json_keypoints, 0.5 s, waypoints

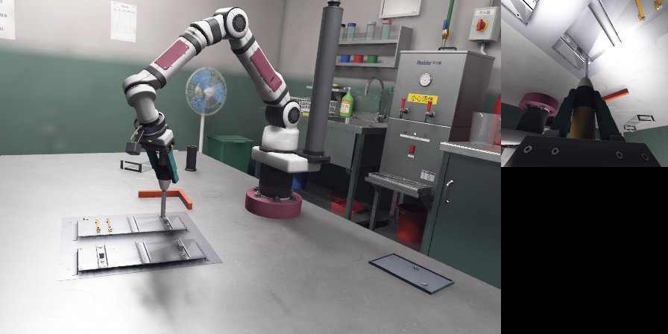R 338 -18 119, -42 -28 -86, 55 -83 1, 33. Camera 711 862 376, -57 -79 -22, -82 56 10
{"arm": {"points": [387.6, 15.6, 223.1, 322.9, 3.7, 119.3, 352.5, -40.7, 119.6]}}

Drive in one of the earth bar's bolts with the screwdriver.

{"arm": {"points": [386.9, 15.3, 219.4, 331.8, -10.1, 115.4, 343.2, -27.2, 115.5]}}
